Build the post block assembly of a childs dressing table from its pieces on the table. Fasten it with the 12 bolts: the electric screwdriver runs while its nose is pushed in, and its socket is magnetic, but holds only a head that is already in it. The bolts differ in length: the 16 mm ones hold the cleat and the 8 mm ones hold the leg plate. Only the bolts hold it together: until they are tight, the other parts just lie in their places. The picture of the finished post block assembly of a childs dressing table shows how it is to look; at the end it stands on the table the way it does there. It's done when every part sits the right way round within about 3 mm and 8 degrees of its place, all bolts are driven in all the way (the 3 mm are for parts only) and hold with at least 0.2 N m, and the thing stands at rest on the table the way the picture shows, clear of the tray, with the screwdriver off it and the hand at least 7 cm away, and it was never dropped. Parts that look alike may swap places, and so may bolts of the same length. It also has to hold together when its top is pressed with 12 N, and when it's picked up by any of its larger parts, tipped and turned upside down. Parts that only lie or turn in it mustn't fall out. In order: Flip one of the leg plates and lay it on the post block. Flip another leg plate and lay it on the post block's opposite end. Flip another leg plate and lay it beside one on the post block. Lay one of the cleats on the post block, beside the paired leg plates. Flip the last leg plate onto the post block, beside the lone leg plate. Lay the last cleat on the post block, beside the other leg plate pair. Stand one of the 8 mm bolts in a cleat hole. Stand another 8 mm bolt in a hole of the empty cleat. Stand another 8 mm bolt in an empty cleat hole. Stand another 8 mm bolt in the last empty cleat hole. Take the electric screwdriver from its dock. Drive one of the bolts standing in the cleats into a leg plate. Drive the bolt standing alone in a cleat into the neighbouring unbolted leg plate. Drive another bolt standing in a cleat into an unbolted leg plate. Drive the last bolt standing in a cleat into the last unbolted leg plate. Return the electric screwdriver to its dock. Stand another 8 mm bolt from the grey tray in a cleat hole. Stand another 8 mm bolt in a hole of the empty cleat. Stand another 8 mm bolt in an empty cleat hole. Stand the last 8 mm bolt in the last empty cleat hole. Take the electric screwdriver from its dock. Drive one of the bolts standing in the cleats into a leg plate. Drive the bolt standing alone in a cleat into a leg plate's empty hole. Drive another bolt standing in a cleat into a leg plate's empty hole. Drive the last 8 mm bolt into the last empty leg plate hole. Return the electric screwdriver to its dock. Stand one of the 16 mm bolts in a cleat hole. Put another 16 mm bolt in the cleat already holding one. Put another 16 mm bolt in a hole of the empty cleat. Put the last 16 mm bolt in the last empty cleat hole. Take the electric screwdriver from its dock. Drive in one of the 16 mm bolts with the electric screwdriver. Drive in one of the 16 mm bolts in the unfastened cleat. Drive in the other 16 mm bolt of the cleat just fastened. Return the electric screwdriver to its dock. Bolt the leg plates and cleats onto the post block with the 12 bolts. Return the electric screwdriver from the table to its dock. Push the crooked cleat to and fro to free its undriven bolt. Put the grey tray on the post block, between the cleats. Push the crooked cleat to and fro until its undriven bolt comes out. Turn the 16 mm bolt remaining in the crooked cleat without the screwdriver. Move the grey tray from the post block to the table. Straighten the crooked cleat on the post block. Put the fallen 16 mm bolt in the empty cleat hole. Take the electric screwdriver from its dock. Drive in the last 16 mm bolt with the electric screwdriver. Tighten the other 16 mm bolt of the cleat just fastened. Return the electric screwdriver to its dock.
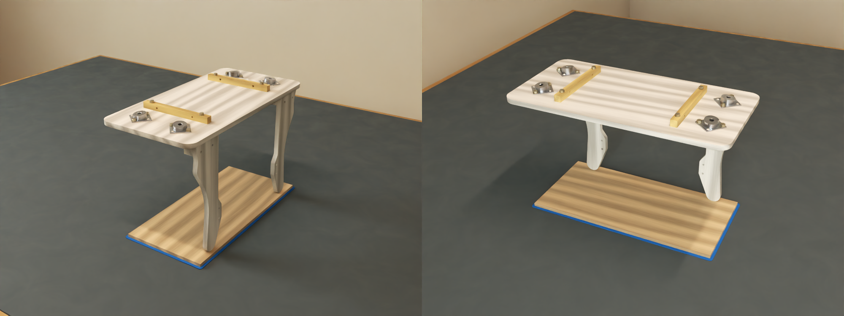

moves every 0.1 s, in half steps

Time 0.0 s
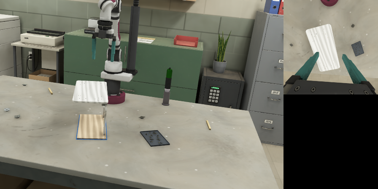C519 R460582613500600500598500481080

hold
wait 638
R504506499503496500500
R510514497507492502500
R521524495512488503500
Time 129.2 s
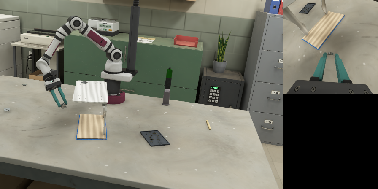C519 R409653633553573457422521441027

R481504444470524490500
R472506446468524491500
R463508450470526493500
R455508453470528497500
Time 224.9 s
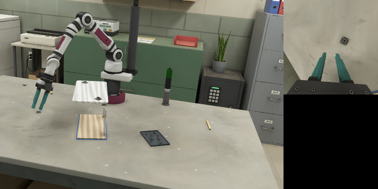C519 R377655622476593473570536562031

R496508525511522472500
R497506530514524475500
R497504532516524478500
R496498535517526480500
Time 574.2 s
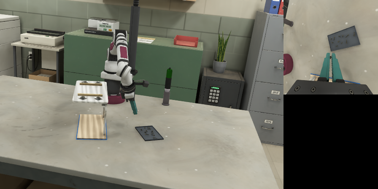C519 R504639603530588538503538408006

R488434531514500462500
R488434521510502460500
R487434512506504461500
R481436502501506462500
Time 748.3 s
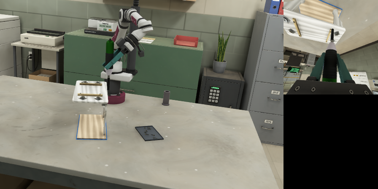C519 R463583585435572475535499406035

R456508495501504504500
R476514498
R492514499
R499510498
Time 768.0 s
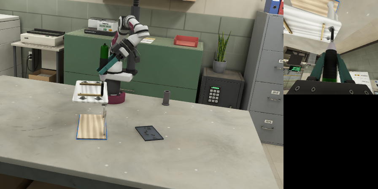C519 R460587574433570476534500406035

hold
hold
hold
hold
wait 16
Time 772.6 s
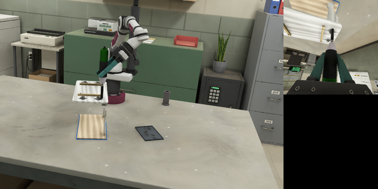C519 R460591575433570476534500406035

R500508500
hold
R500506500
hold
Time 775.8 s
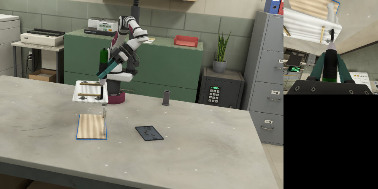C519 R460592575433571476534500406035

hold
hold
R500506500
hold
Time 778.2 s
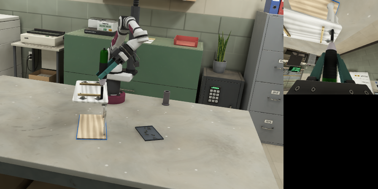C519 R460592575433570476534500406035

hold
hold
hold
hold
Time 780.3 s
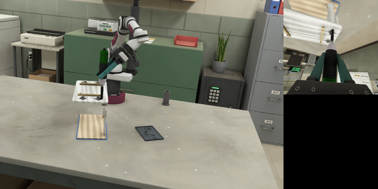C519 R460592575433570476534500406035

hold
hold
hold
hold
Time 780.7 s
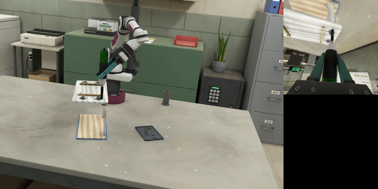C519 R460592575433570476534500406035

hold
hold
hold
hold
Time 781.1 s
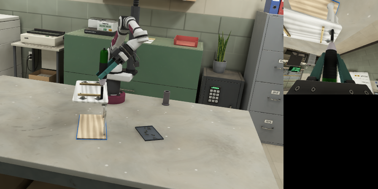C519 R460592575433570476534500406035

hold
hold
hold
R497502500
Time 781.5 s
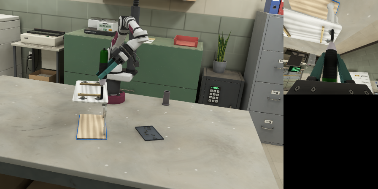C519 R460592575433570476534500406035

R498500501
R500496500
R500492500
R500488500
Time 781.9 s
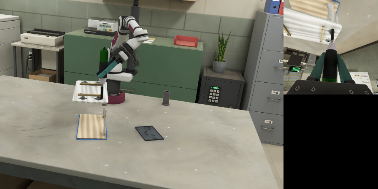C519 R460591575433570476534500406035

R500480500
R501472502
R498466501
R492466503
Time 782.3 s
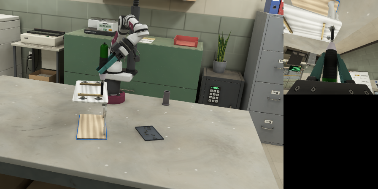C519 R460586575433571476534500406035

R482470503
R462480509
R439490518
R423496524
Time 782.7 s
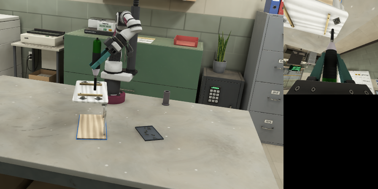C519 R450583577433570476534500406035

R422500526
R432506523
R447510519
R468514511
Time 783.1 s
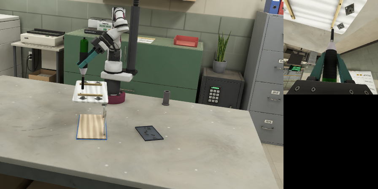C519 R437584581433570476534500406035

R486516505
R496512501
R497508500
hold
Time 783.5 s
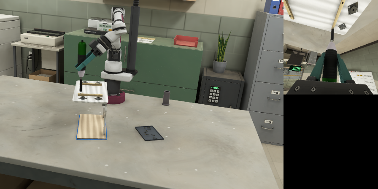C519 R435587581433570476534500406035

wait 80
R500500500
R499504498
R499506498
R500506500
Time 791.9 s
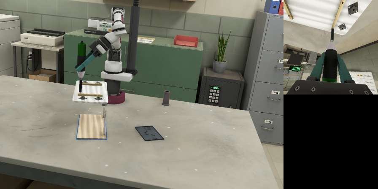C519 R435588581433570476534501406035

R503504500
R503504500
R500504500
hold
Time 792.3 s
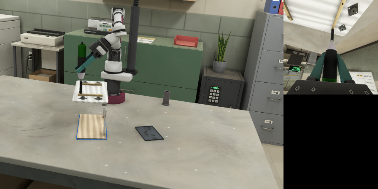C519 R435589581433570476534500406035

R500502500
hold
hold
hold
hold
hold
R500502500
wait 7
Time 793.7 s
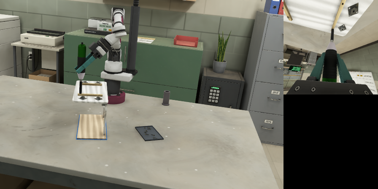C519 R435590581433570476534500406035

hold
hold
hold
hold
hold
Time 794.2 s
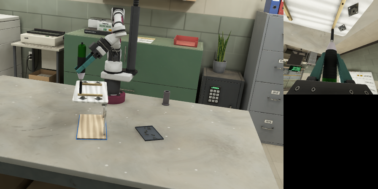C519 R435590581433570476534500406035

hold
hold
hold
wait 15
R500498500
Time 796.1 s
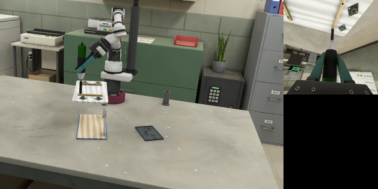C519 R435590581433570476534500406035

R501494502
R501484502
R500470500
R501466494
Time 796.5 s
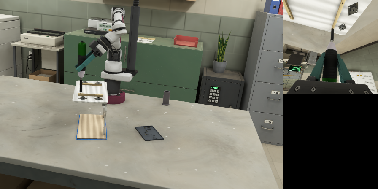C519 R435587581433571477534501406035

R506468485
R512478466
R518490447
R519502446
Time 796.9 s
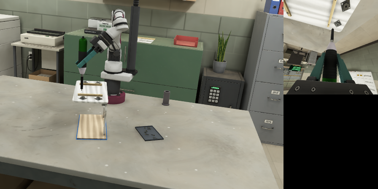C519 R437582577433571477533501406035

R517512455
R511518472
R505520486
R500514497
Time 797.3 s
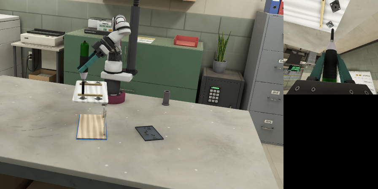C519 R440586569433570477533501406035

R500506500
R501502502
hold
hold
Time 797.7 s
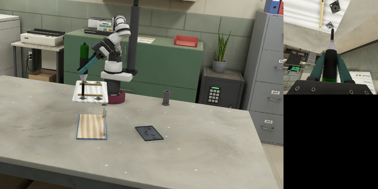C519 R440587569433570476534500406035

hold
hold
hold
hold
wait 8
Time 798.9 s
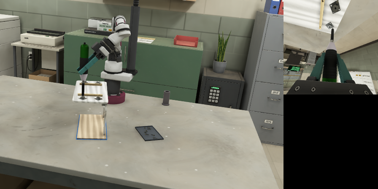C519 R440587569433570476534500406035

hold
hold
hold
hold
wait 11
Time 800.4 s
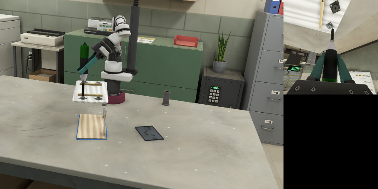C519 R440587569433570476534500406035

hold
hold
hold
hold
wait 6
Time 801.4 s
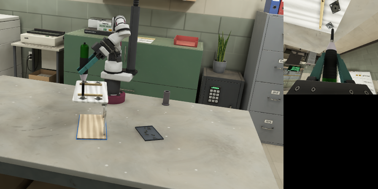C519 R440587569433570476534500406035

hold
hold
hold
hold
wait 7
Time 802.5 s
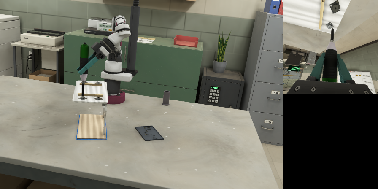C519 R440587569433570476534500406035

hold
hold
hold
hold
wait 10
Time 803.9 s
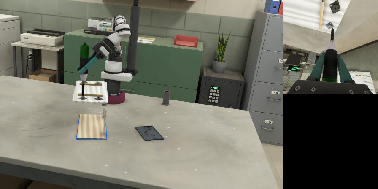C519 R440587569433570476534500406035

hold
hold
hold
hold
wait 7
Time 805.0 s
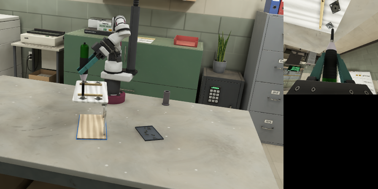C519 R440587569433570476534500406035

hold
hold
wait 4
R501500502
R501504502
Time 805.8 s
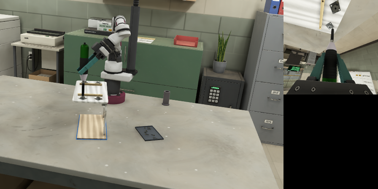C519 R440587569433570476534500406035

R501506502
R500506500
R502506499
R502506499
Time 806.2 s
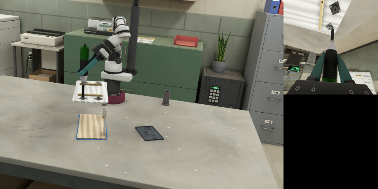C519 R440589569433570476534500406035

R501504502
R500504500
R500504500
R500504500
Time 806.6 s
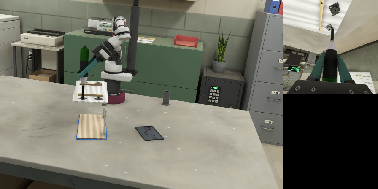C519 R440590569433570476534500406035

R501504502
R501504502
R503508500
hold
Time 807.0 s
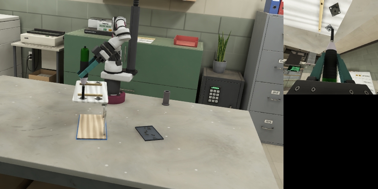C519 R440591569433570476534500406035

R500506500
hold
hold
hold
